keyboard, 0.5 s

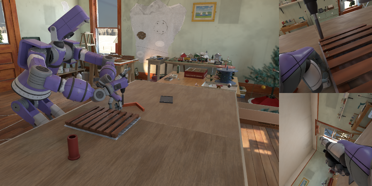R -84 228 1136, 17 -33 93, 97 -12 -22, 0, tips 67 95 79, 21 34 77, 5 29 63, -11 28 59. L -148 479 1141, -9 95 -30, -91 4 40, 0, tips 17 -36 107, 18 -58 108, 6 -43 74, -10 -40 66. Base. Camera 1237, 1 29 96, 100 -2 0

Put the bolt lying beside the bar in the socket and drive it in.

L> f1 s1 thumb 1 -4 -1 index 1 5 0
